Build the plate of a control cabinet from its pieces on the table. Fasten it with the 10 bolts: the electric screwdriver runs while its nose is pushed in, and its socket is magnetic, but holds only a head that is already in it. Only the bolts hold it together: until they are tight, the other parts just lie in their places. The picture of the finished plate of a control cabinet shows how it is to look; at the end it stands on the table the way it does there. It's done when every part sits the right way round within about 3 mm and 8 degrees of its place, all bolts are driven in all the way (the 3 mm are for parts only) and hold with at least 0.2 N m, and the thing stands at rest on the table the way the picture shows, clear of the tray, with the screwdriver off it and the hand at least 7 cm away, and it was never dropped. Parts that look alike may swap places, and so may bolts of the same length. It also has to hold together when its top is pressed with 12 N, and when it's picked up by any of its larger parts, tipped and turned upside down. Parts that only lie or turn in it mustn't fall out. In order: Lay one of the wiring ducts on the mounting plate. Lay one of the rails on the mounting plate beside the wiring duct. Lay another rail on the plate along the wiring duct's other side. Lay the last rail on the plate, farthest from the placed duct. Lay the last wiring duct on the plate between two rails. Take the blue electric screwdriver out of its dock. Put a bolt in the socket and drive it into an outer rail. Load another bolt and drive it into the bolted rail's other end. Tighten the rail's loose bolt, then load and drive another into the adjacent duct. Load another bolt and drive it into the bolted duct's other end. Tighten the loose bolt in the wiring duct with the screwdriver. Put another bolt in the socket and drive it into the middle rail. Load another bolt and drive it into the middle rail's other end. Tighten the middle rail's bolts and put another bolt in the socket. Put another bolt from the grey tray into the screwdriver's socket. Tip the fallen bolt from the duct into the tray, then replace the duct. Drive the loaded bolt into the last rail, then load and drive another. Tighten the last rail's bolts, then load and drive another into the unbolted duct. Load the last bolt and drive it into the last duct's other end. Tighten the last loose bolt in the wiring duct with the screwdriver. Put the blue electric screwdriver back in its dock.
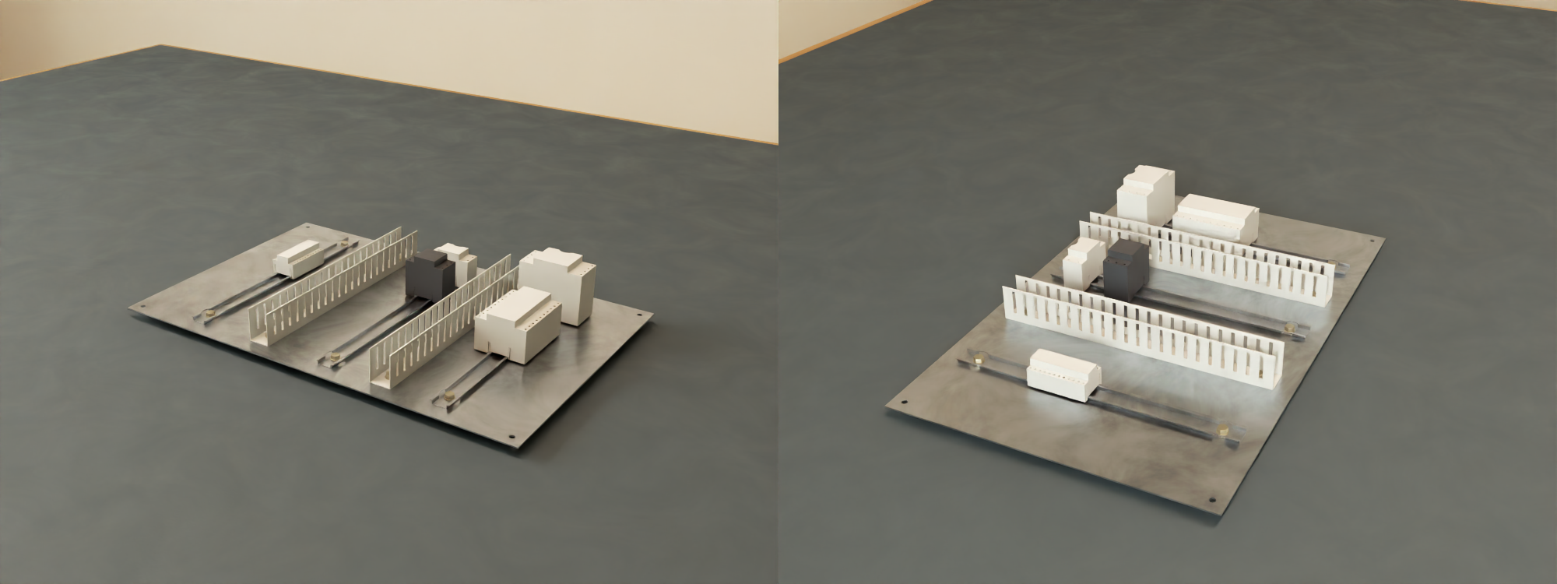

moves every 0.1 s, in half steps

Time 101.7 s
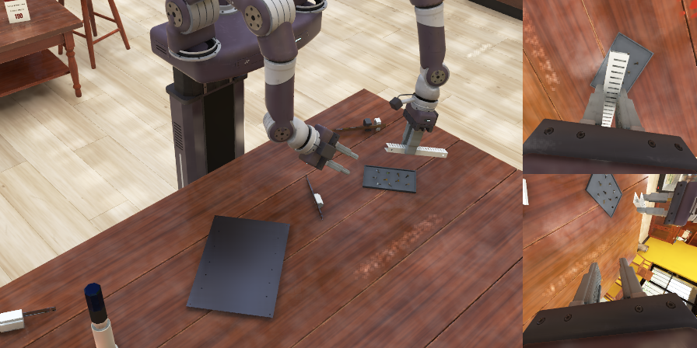C539 R557758573578561515546428551032e504654571 L601778612481597484483513598022e591658637

R510506503 L470482459499464515500
R501502503500500500495 L470482459499464515500
L470482459499464515500
L471482457499466515500
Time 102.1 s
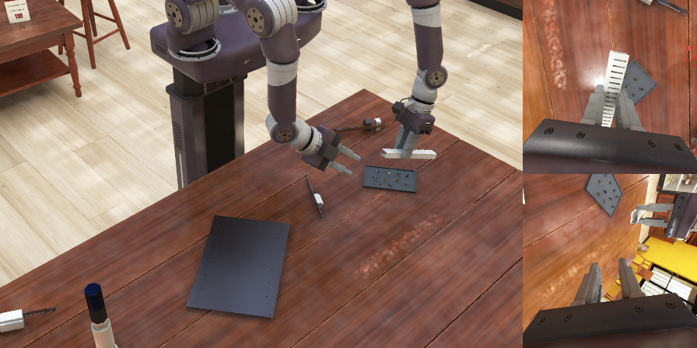C539 R558759573578561515546428551030e505656571 L595774602476594477453510588022e588656633

L469482456500466516500
L469484456501464519500
L470482454501466519500
L470482454499466518500
